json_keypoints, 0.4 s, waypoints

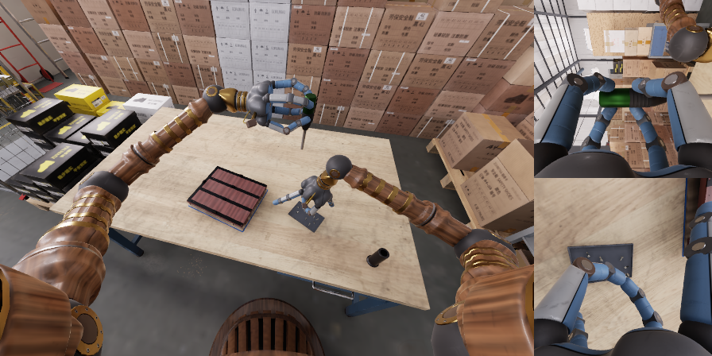R 574 -164 97, 9 26 -96, 99 8 12, 0, tips 0 -8 162, 134 0 167, 0 7 162, -137 0 165. L 641 -119 526, -18 -98 0, -70 13 -70, 44, tips 0 34 177, 32 1 178, -2 -30 177, -31 0 178. Base. Head 0 50. Camera 115 -1 835, 64 0 -77, 0 -100 0
{"right": {"points": [562.6, -194.6, 212.3, 563.6, -164.7, 95.6, 583.4, -163.1, 98.0], "thumb": [0.0, -7.7, 162.2], "index": [134.3, -0.1, 167.3], "middle": [-0.1, 7.5, 162.2], "ring": [-137.0, -0.1, 165.3]}, "left": {"points": [663.0, -0.5, 525.9, 619.0, -114.4, 503.4, 663.7, -122.6, 548.4], "thumb": [0.0, 33.6, 177.3], "index": [32.3, 1.0, 177.5], "middle": [-1.6, -30.0, 177.5], "ring": [-30.8, -0.5, 177.6]}, "base": [0.0, 0.0, 0.000], "head": [0.001, 0.874]}

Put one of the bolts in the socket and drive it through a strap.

{"right": {"points": [564.0, -245.2, 237.7, 583.0, -164.1, 150.8, 602.4, -166.7, 154.8], "thumb": [0.0, -7.0, 161.3], "index": [139.9, -0.1, 163.4], "middle": [-0.1, 6.1, 161.4], "ring": [-139.0, -0.1, 164.0]}, "left": {"points": [662.8, -21.3, 526.1, 624.5, -136.4, 509.0, 658.9, -142.5, 543.6], "thumb": [-3.0, 9.6, 164.4], "index": [0.4, -18.0, 158.5], "middle": [17.4, 3.0, 156.5], "ring": [2.1, 17.6, 156.6]}, "head": [-0.002, 0.875]}
